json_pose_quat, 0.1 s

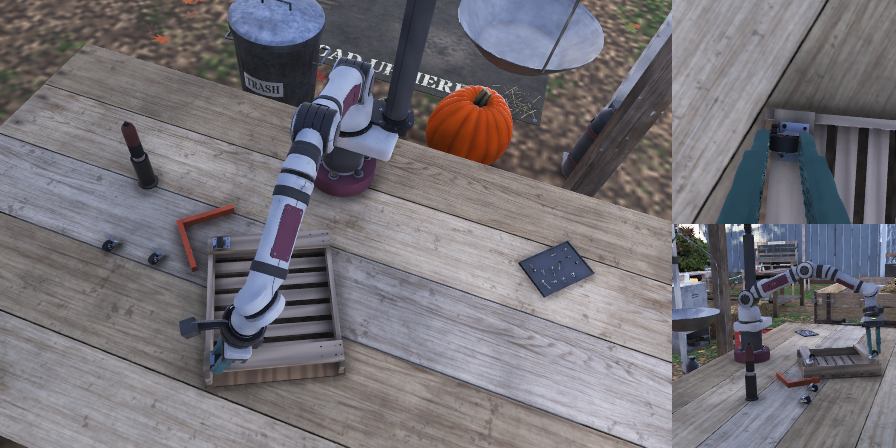R 575 -39 96, 15 -32 -94, -90 -44 0, 23. Camera 806 200 986, -54 -13 -83, -33 94 7
{"arm": {"position": [0.575, -0.039, 0.096], "rotation": [0.096, 0.834, -0.522, 0.149], "gripper": 0.023}}

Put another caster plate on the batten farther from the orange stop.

{"arm": {"position": [0.575, -0.039, 0.094], "gripper": 0.000}}
